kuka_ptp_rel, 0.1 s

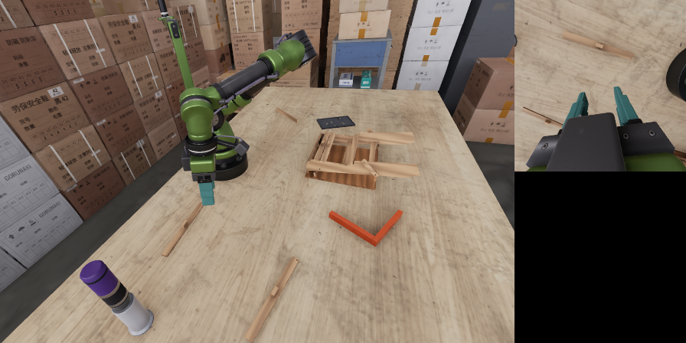R joints 31 60 -105 132 28 89 6, -104 -259 124, -11 3 -99, 27 96 0, 50. Camera -134 -724 504, 27 76 -60, 91 -40 -10

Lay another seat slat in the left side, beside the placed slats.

PTP_REL {A1 5.46, A2 1.55, A3 1.58, A4 -0.10, A5 1.79, A6 0.13, A7 1.22}
